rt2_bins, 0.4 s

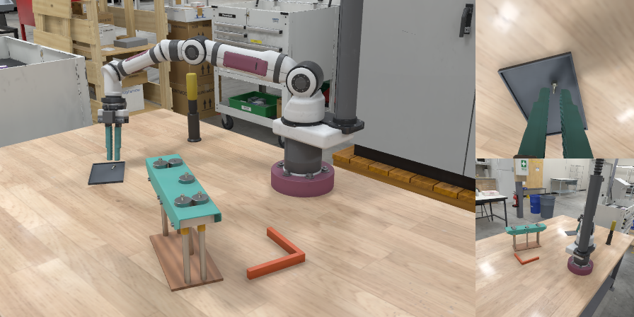R 308 -465 38, 20 16 -97, -59 81 1, 12. Camera 1021 874 600, -62 -69 -36, -74 67 -2

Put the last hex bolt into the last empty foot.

0 128 128 126 128 128 130 216
